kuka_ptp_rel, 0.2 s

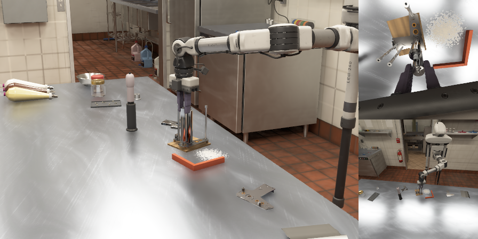R joints -17 95 101 77 82 81 -79, 806 -219 157, 0 0 -100, -34 94 0, 24. Torso joints 689. Base. Camera 1420 1350 648, -34 -89 -30, -93 36 -1

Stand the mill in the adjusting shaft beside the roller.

PTP_REL {A1 -0.14, A2 0.24, A3 0.32, A4 0.20, A5 0.03, A6 -0.63, A7 -8.02}
GRIP(13.9)
